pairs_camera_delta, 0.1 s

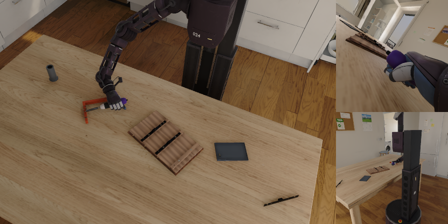R -234 -4 1518, 33 86 39, 32 29 -90, 0, tips 30 51 88, 16 29 64, 5 27 62, -8 23 58, -18 24 54. Base. Camera 1208, 6 -62 -79

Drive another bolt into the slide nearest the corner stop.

position x=+8 y=-9 z=-21 rotation rx=-0.1 ry=+1.8 rz=-0.7 thumb thumb_x=-2 thumb_y=+10 thumb_z=-5 index index_x=+0 index_y=+9 index_z=-22 middle middle_x=+0 middle_y=+12 middle_z=-15 ring ring_x=-1 ring_y=+11 ring_z=-15 little little_x=+1 little_y=+9 little_z=-14 | base forward=+0 left=+0 turn_left=+0.0
